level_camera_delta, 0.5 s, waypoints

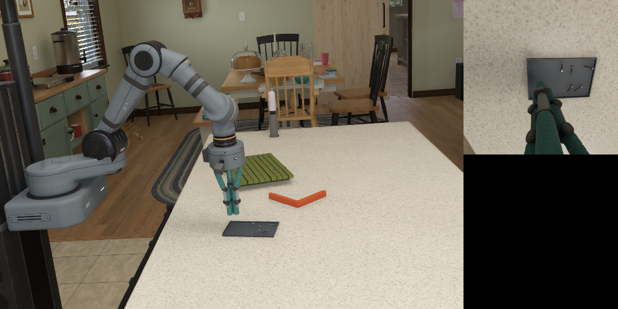R -45 571 1454, 2 100 4, 87 -4 48, 5. Base. Camera 631, -2 27 96, 100 8 0

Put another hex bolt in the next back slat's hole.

R517487587536561497495
